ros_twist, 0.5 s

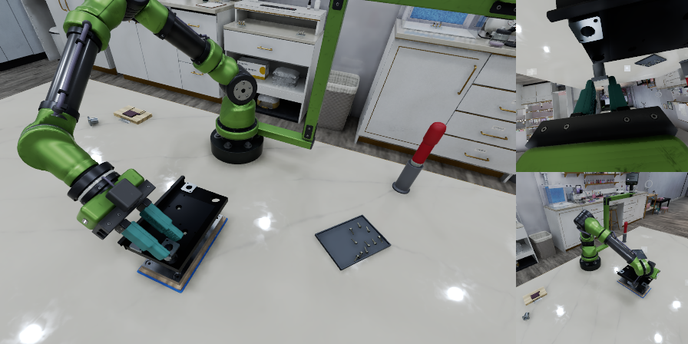R 446 92 137, -1 78 -63, -100 -1 0, 26. Camera 607 294 500, -70 -25 -67, -38 92 6

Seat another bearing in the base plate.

twist: {linear: {x: -0.002, y: -0.001, z: -0.011}, angular: {x: 0.00, y: 0.00, z: 0.00}}
gripper: {position: 0.000}
